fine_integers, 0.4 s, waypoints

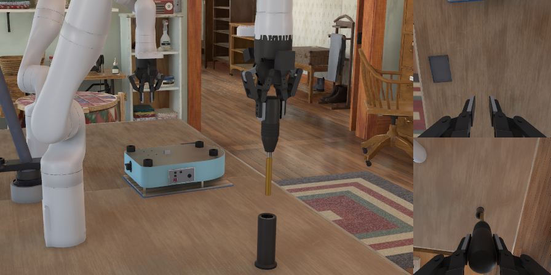R 455 -582 337, 0 1 -100, 99 14 0, 37. L 437 405 201, 0 0 -100, -100 -1 0, 24. Camera -65 -1671 565, 32 92 -24, 94 -33 1
45478,-58250,33660,-20551,-23671,-84,3718,43664,40508,20139,-22293,22108,0,2416

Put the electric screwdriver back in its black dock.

44958,-61948,32686,-20570,-23671,-84,2744,43667,40506,20144,-22295,22107,5,2416
